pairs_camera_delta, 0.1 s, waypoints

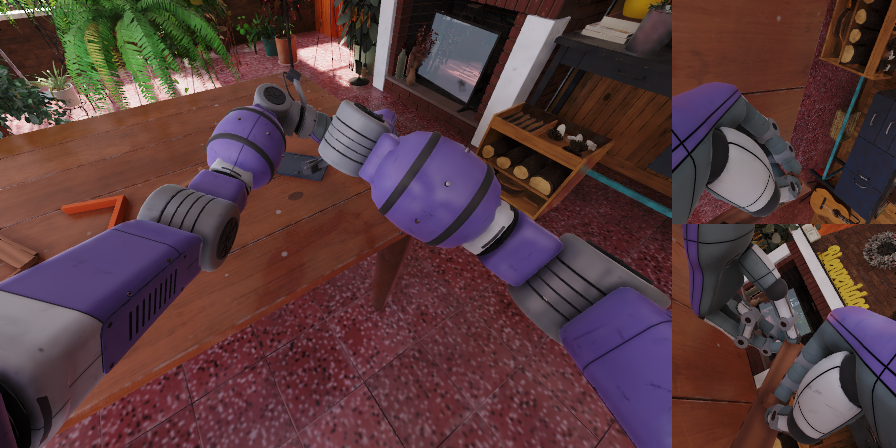R 95 -133 527, 42 33 84, 4 -94 35, 0, tips 16 38 123, 16 56 125, 6 45 63, -10 43 56. L 87 -202 568, 97 0 -22, -21 -31 -93, 0, tips 16 -42 123, 23 -57 125, 6 -57 125, -10 -43 56. Base. Head 13 50. Camera 473, 0 -64 -77

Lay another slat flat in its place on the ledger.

R: position x=+0 y=+0 z=+0 rotation rx=+0.0 ry=-0.3 rz=-0.4 thumb thumb_x=+0 thumb_y=+8 thumb_z=-2 index index_x=+1 index_y=-9 index_z=-3 middle middle_x=+0 middle_y=+0 middle_z=+0 ring ring_x=+0 ring_y=-1 ring_z=+1 | L: position x=+0 y=+0 z=+0 rotation rx=+0.0 ry=+0.1 rz=+0.0 grip=+6 thumb thumb_x=+0 thumb_y=+3 thumb_z=+0 index index_x=+0 index_y=-3 index_z=+0 middle middle_x=+0 middle_y=-3 middle_z=+0 ring ring_x=+0 ring_y=+0 ring_z=+0 | base forward=+0 left=+0 turn_left=+0.0 | head pan=-0.2 tilt=+0.0
